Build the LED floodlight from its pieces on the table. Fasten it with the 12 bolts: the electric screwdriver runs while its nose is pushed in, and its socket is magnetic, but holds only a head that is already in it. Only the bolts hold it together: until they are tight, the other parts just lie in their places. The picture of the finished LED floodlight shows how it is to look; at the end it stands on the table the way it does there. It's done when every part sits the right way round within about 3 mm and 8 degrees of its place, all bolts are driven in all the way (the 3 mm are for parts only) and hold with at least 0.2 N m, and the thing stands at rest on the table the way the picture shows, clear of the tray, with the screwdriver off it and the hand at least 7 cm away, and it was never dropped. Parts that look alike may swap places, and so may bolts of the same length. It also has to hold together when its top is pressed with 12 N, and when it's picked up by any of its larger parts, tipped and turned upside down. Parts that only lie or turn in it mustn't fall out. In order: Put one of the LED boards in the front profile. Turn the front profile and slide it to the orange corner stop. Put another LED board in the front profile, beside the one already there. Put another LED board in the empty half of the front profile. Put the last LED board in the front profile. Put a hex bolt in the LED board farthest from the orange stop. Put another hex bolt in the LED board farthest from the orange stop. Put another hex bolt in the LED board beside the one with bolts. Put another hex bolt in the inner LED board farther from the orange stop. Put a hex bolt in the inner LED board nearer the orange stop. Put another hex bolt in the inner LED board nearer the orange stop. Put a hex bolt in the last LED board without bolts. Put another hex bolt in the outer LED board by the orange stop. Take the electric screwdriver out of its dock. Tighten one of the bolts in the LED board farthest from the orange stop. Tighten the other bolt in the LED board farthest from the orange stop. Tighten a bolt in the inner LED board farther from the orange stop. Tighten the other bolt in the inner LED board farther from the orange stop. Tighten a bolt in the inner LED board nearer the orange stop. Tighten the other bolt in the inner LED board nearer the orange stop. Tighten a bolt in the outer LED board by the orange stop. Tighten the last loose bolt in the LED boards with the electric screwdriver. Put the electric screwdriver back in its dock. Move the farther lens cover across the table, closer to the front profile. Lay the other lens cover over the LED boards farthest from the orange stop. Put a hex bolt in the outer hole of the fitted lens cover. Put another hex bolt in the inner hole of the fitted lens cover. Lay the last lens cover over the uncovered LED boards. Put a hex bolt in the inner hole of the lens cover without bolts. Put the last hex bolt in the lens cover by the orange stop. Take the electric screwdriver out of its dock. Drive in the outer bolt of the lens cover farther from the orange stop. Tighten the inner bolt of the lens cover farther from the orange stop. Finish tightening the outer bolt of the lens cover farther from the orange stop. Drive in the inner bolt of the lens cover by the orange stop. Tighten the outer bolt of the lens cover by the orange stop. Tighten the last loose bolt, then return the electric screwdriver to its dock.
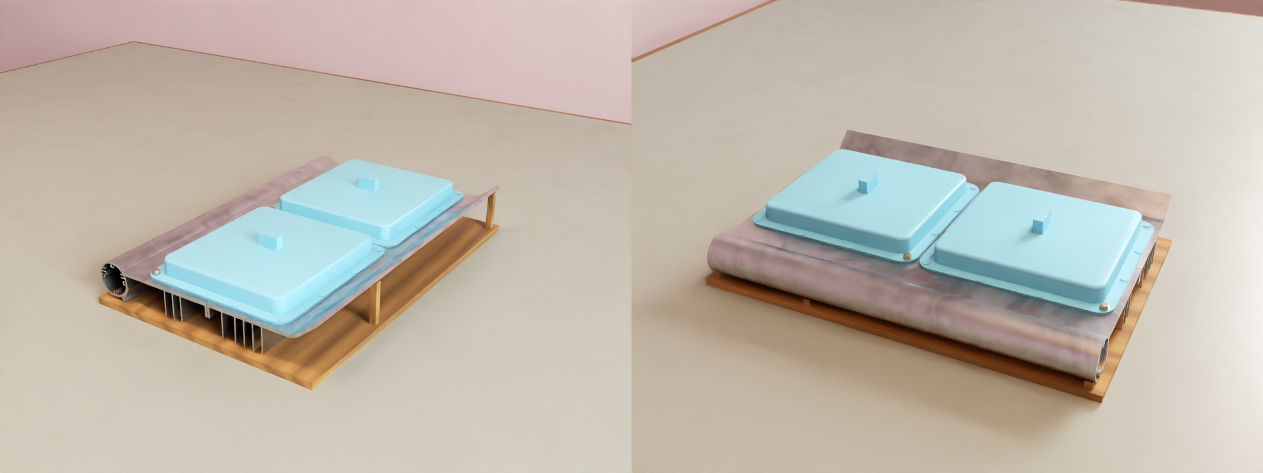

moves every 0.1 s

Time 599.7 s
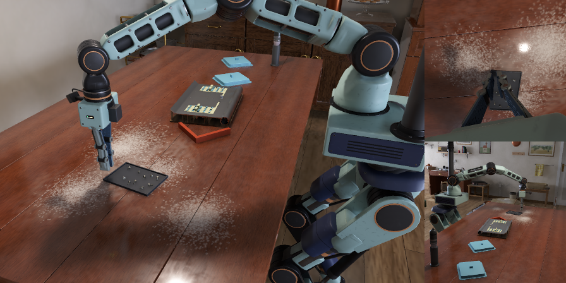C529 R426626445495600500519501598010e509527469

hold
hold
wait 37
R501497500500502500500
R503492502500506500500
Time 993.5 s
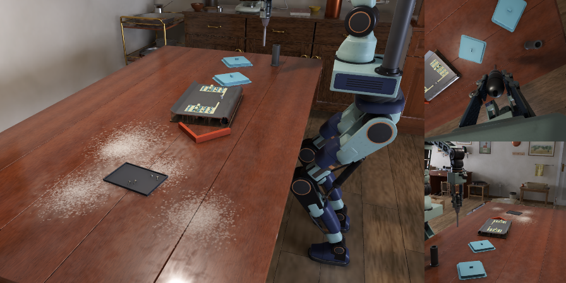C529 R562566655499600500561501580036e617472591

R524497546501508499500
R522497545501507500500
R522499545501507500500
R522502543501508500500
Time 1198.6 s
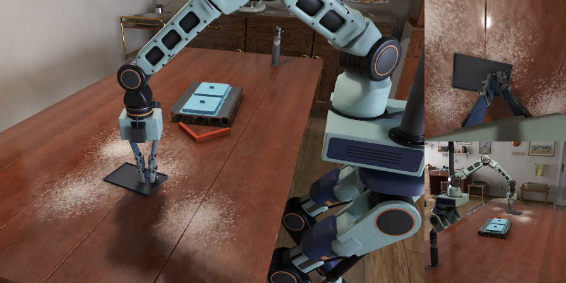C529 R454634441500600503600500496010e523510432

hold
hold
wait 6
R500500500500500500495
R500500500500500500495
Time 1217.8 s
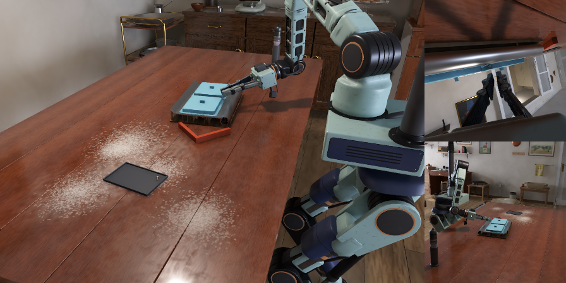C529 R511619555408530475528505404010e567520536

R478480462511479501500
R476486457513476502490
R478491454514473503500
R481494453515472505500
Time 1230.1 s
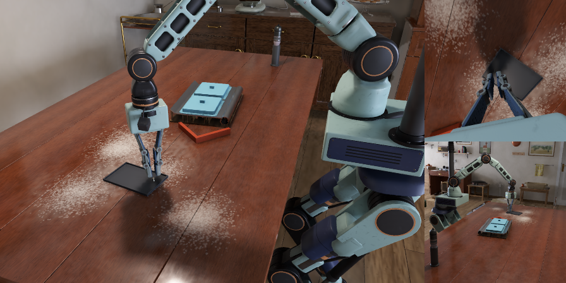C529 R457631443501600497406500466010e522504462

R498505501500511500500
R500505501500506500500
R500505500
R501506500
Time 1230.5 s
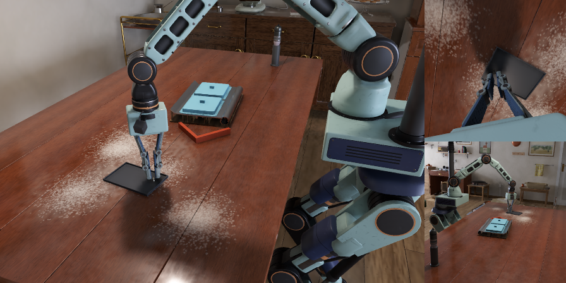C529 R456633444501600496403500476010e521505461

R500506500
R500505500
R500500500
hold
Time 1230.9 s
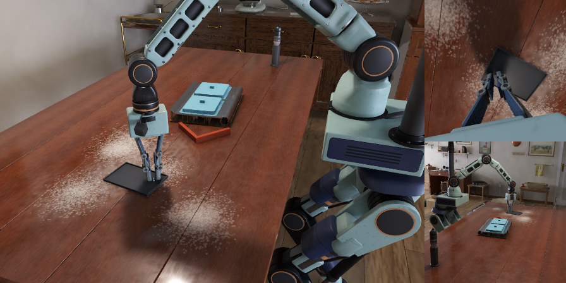C529 R457634444501600497403500476010e521506461

hold
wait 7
R500500500500500500490
R499500500
hold
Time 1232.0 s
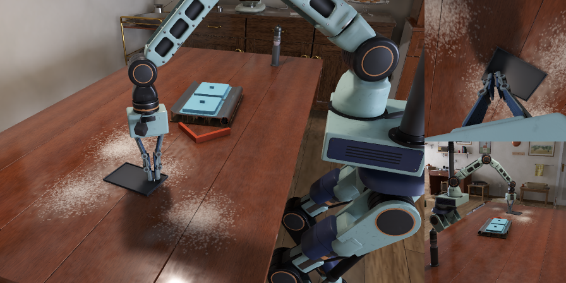C529 R456634444501600497403500476007e521506461

hold
hold
hold
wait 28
R501497500
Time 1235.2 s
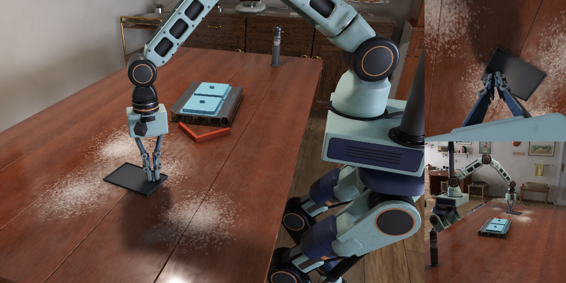C529 R456634444501600497403500476006e520506461

R501489500
R503480505502501499500
R508475517506503496500
R514477530511505494500
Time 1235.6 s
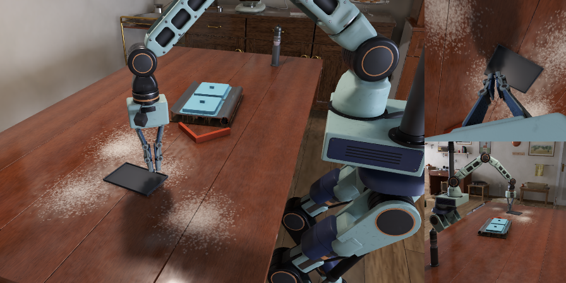C529 R458627447503600500402503478006e524502460

R518486540514506493500
R520496544516506493500
R520502546518506493500
R520502547519506494500
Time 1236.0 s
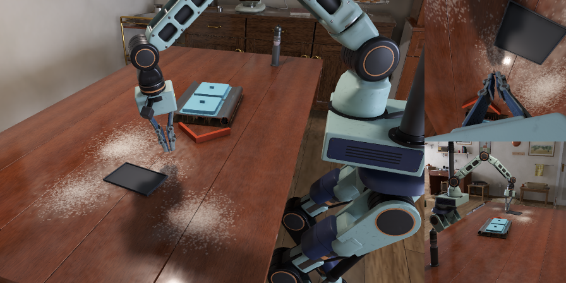C529 R467623465514597521402517490006e525500457

R519501547519506495500
R518499546519506496500
R516498545520505497500
R514495546521504497500
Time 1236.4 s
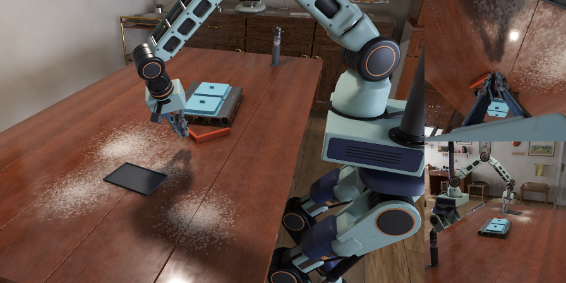C529 R476623485524586545403524504006e524502452

R512492547523504498500
R509489547524503500500e493514479
R506485547524503501500
R503483546526502502500
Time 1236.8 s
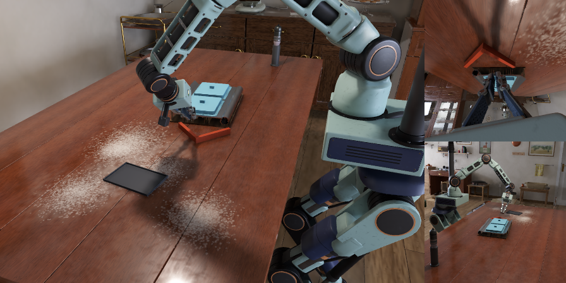C529 R480618506528566570404522518006e520508445

R499483546529501504500
R496486539528500505500
R494497530524499506500
R494509520518498505500
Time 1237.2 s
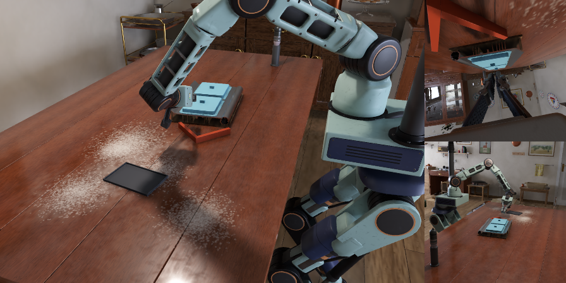C529 R480613523527536589404508526006e515521437

R496516510511498502500
R499516503504499501500
R500509500
hold
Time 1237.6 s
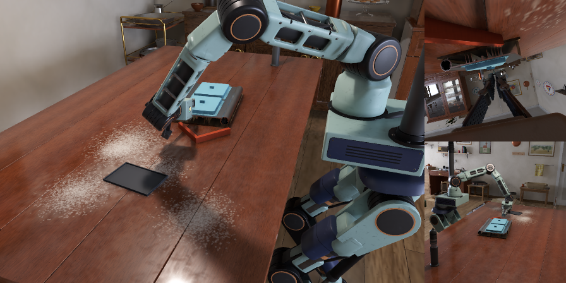C529 R479618526525527593403503525006e511531434

hold
hold
hold
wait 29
R502500500
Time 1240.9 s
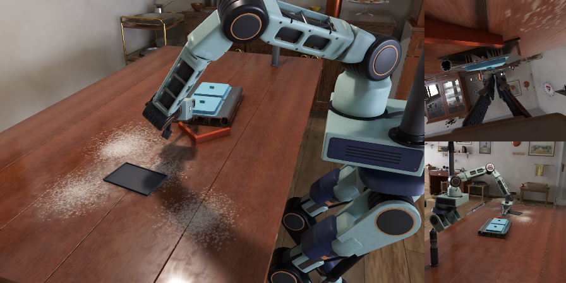C529 R479618526525528593403503525006e511531434

R508501500
R515503499
R520504498e505498488
R521506497
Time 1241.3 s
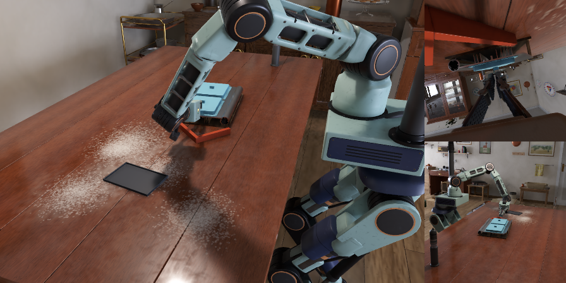C529 R486620525524528593403503524006e513530431

R516508498
R509509499
R504508499
R501506499
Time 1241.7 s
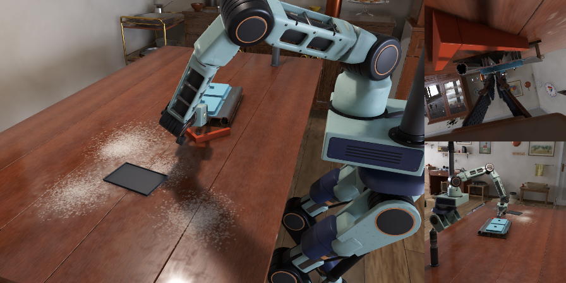C529 R489623524525528593403504525006e513531429

R500504500
R500503500
hold
hold
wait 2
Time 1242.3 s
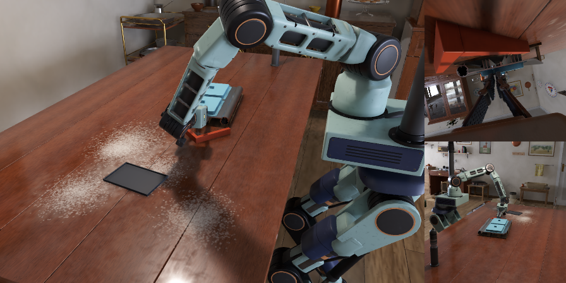C529 R489624524525528593403504525006e513532429

R500500500501500501500
hold
R500500500500500500500
hold
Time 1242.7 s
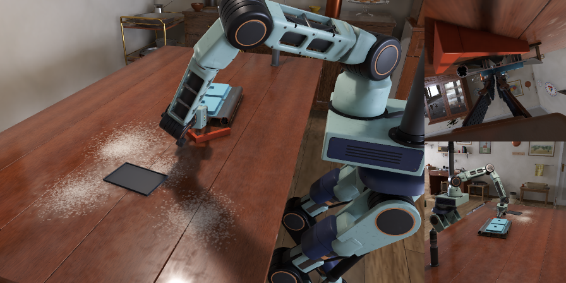C529 R489624524524528593403503525006e513533429

hold
R500500501499500500500
R500500501498499500500
hold
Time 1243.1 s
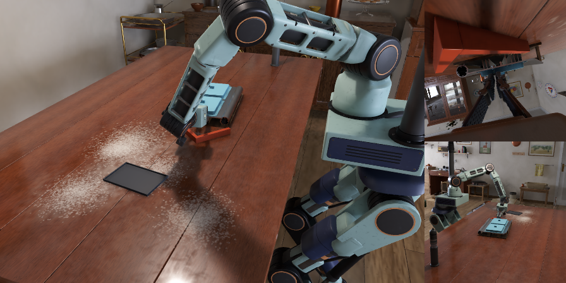C529 R489624524524529593403503524006e513531429

hold
hold
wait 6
R500502500
R500504500
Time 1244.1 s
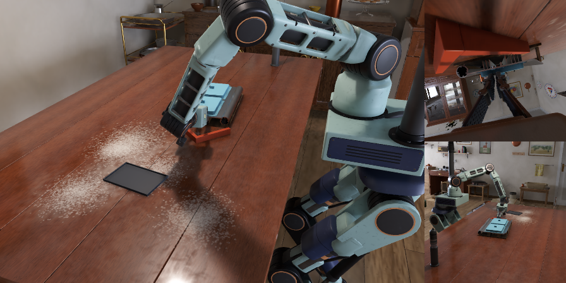C529 R489625524524529593403503524006e513531429

R500505500
R500503500
hold
R500500500
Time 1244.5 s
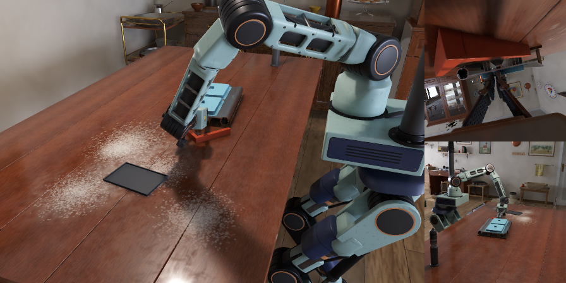C529 R489626524524529593403503524006e512533429

hold
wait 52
R500500500500500500514
R500500500500500500504
hold
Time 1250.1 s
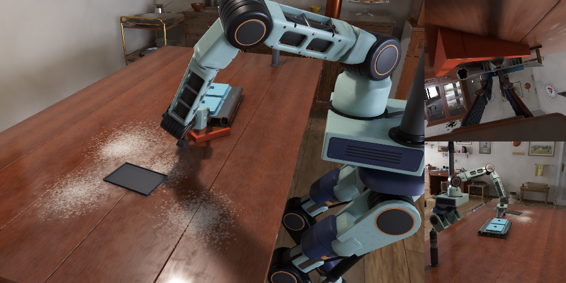C529 R489626524524529593403503524014e512533429

hold
R500499500
R499492498500501501500
R500484498500503502500
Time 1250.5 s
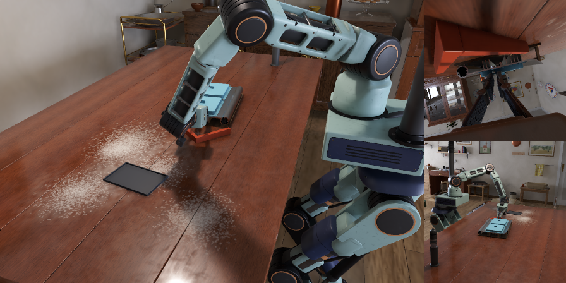C529 R489624524524529593403503524010e513531429

R506479507498509505500
R513476520497516509500
R519476531496522512500
R523479535495526515540
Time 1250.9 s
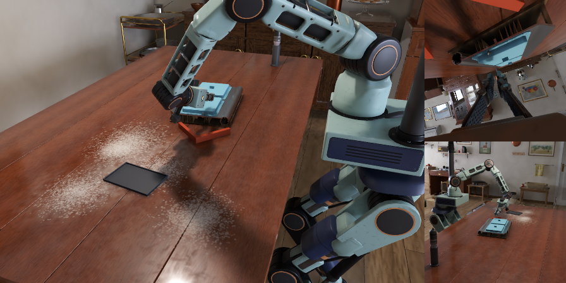C529 R496613533542539582414490549010e514522439

R524481537495528517540
R524482538495529517540
R523484536495529517535
R523484533496529517500
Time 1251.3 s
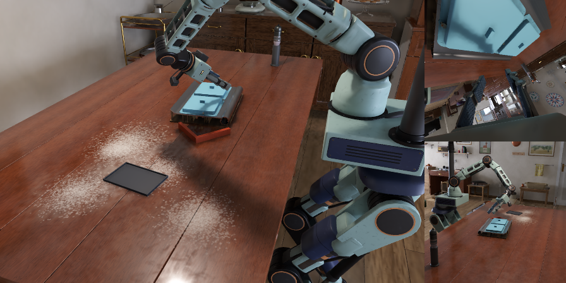C529 R507606549560557556448476582063e516513461

R523485532497529517500
R523485534497529518500
R522484535497528518500
R522482535498528519500
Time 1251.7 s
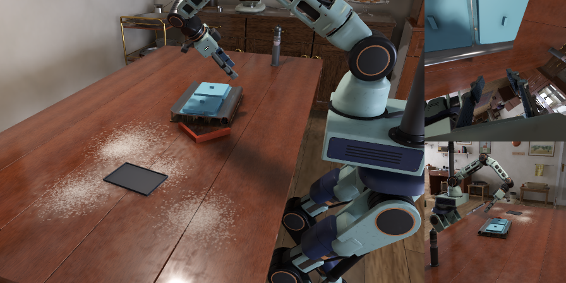C529 R518599563560576526496471596062e523507481

R522480536498527519500
R522479537499526518500
R522478536500525518500
R523478534500523517500
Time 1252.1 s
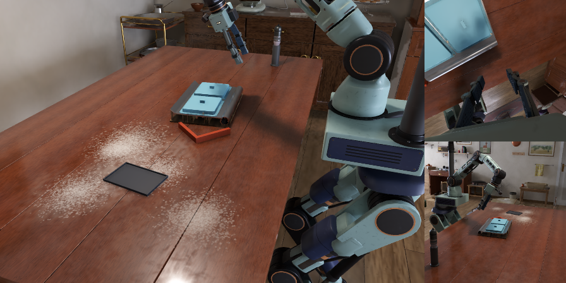C529 R528589579542590505541476588062e534502498

R524476533501521517500
R524476533501520516500
R526476533502519516500
R527479532502518516500
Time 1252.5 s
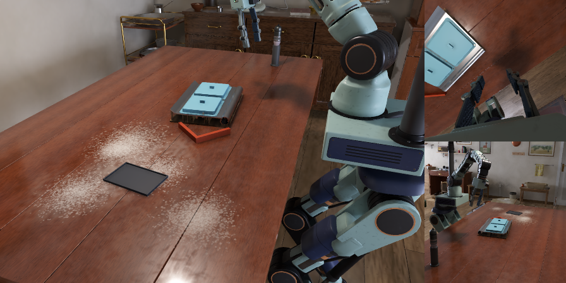C529 R540579592519598497570488571062e548499509

R528480529503517515500e526494515
R526483525503515513500
R520492519503511509500
R513502511502507506500
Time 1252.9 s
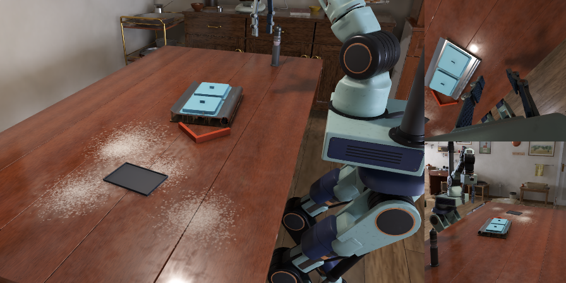C529 R550574602502600499583499555062e558497515

R505504504
hold
hold
hold
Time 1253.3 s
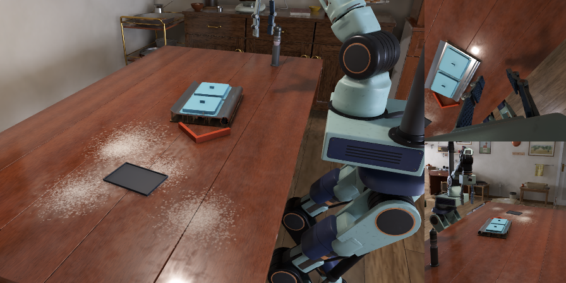C529 R551575602500600500584500554062e560497515

hold
B500499500
B500496500
B500493500
B500489500
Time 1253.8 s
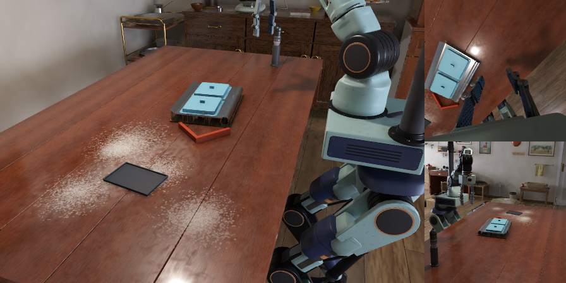C529 R552575604500600500584500554062e560497517

B500486500
B500483500
B500481499
B500478499
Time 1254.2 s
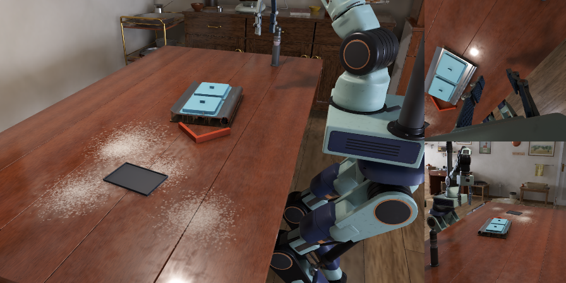C529 R554575610500600500584500554062e563497523

B500475500
B500473500
B500471500
B500468499
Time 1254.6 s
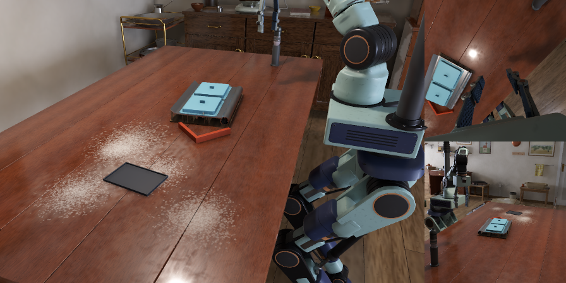C529 R559575623500600500584500554062e567497534

B500467499
B500465499
R500500500 B500463500
B500463500
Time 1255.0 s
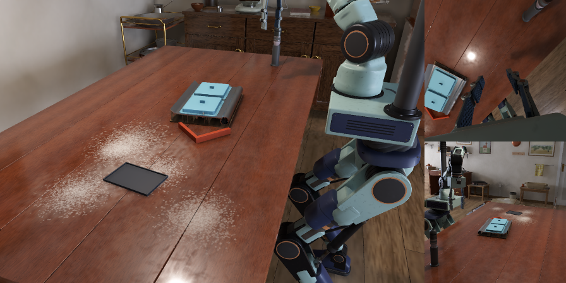C529 R565575638500600500584500554062e572497549

B500462499
B500462499
B500461500
B501461500
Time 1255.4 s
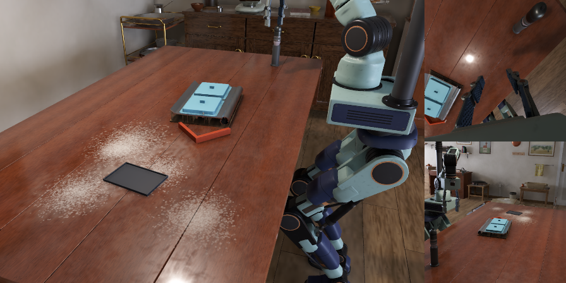C529 R570575652500600500584500554062e578497565

B501461499
B500462499
B500463499
B500463500
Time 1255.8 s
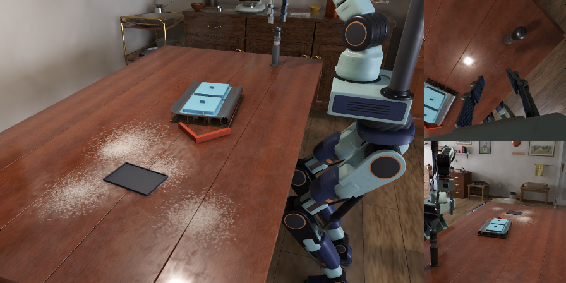C529 R576575667500600500585500553062e584497580

B500464500
B500467499
B500469499
B500471500
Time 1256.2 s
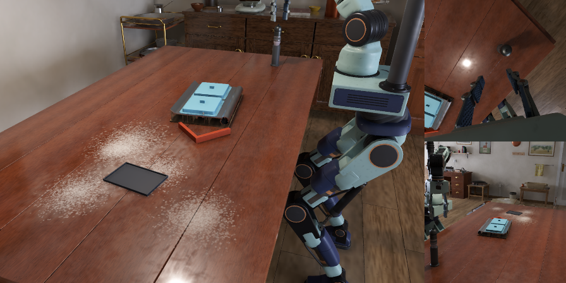C529 R582575683500600500585500553062e590497595

B500473500
B500476499
B500478499
B500480500
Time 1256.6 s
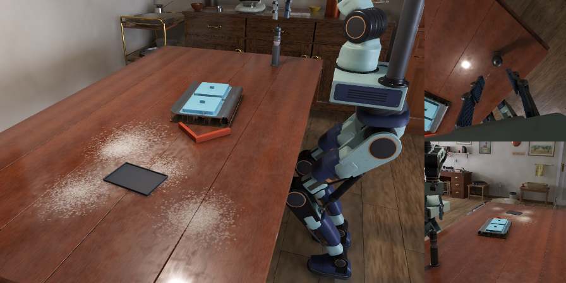C529 R586575693500600500585500553062e594497605

B500483500
B500487500
B500490500
B500493500
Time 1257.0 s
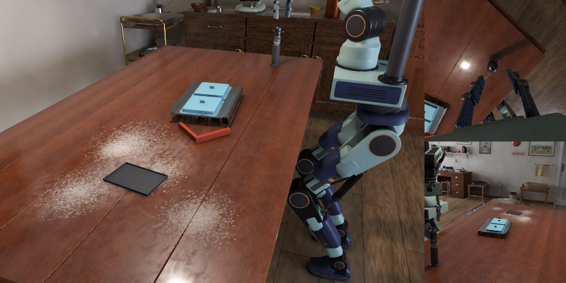C529 R588575698500600500585500553062e596497611

hold
hold
hold
hold
hold
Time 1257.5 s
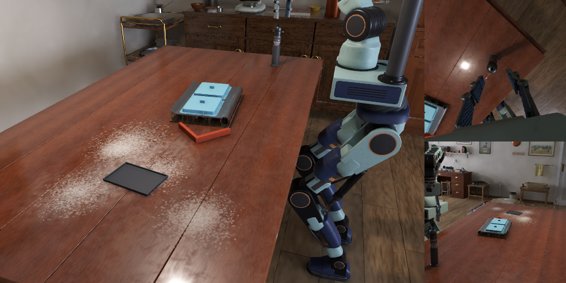C529 R589575698500600500585500553062e596497611

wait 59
R500501500
R498508500
R495517501
R493529502
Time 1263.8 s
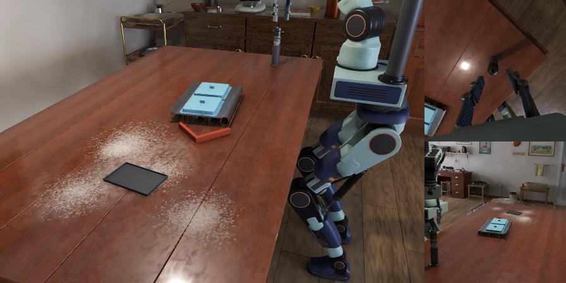C529 R588578698500600500585500553062e595498612

R493538502
R495539501
R498536500
R500528500500499501500
